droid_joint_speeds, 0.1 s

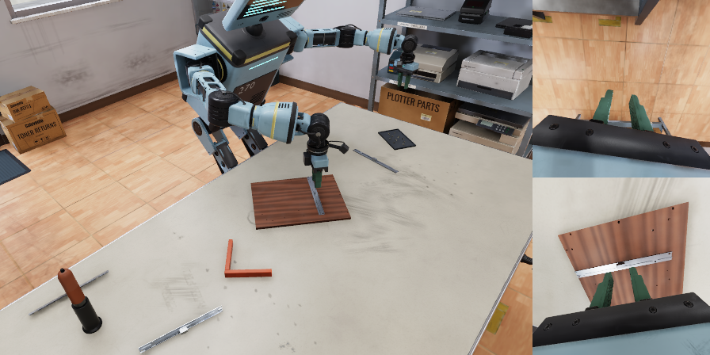R joints 121 31 -100 68 95 -81 -13, 634 -247 68, -1 0 -100, 76 -65 -1, 30. L joints 98 72 -67 54 84 -87 61, 477 687 60, 0 0 -100, -98 18 0, 30. Torso joints 355. Base. Camera 1254 -1104 851, -57 57 -59, 73 68 -5

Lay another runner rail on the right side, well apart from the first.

[0.09, 0.03, 0.06, 0.06, 0.02, -0.12, 0.03, 0.73, 0.00, -0.01, 0.00, -0.01, 0.00, 0.00, 0.00, 0.73, 0.000, 0.000, 0.000, 0.00]
